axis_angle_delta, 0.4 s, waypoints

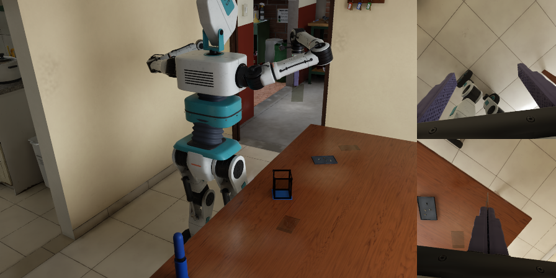R 419 -289 1091, -1 0 -100, 90 44 -1, 0. L 411 321 1000, 0 0 -100, 80 -60 0, 110. Base. Camera -1503 -1069 1700, 74 53 -41, 56 -82 -5

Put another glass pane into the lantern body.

right position: 0.0 0.0 0.0; gripper: 0.0
left position: 0.0 0.0 0.0; rotation: 0.02 -0.99 -0.10 0.1
base: 7.5 0.0 0.0
